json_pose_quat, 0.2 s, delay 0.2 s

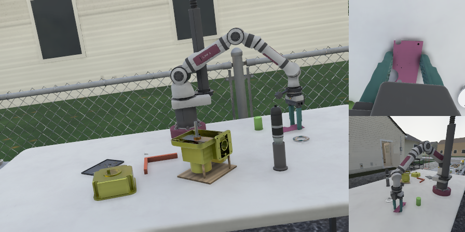R 134 468 775, 1 -1 -100, 96 27 0, 40. Camera 1689 -28 1258, -97 -2 -23, 2 99 -14
{"arm": {"position": [0.134, 0.468, 0.775], "rotation": [0.006, 0.606, 0.795, -0.001], "gripper": 0.040}}

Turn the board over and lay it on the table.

{"arm": {"position": [0.135, 0.467, 0.772], "rotation": [0.006, 0.618, 0.786, -0.003], "gripper": 0.038}}
